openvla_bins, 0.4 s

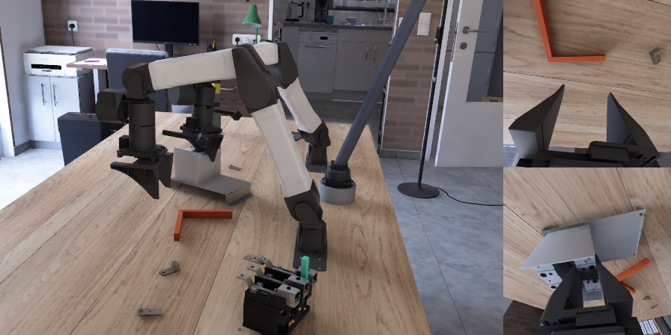R -118 -31 1431, -11 97 22, 82 21 -53, 27. L -200 46 1160, -4 95 30, -17 29 -94, 75. Camera 1302, 3 -94 -33

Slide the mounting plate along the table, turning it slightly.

170 131 112 127 152 130 56 128 128 128 128 128 128 255
